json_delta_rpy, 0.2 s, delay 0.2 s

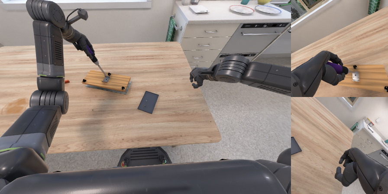R 441 -286 143, 0 0 -100, 100 0 0, 2, tips 18 34 107, 18 60 108, 7 43 74, -10 40 66, -21 39 60. L 608 264 227, -13 -18 -97, -97 -19 17, 23, tips 15 -27 124, 24 -65 125, 6 -66 124, -10 -42 57, -22 -42 51. Base. Head -3 53. Camera 107 -5 561, 53 -4 -84, -6 -100 0

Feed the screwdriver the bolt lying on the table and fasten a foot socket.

{"right": {"position": {"x": -0.1, "y": -0.4, "z": -0.1}}, "left": {"position": {"x": -1.5, "y": -5.3, "z": -2.2}, "rotation": {"roll": 2.7, "pitch": -0.8, "yaw": 0.4}, "grip": 0.08}}
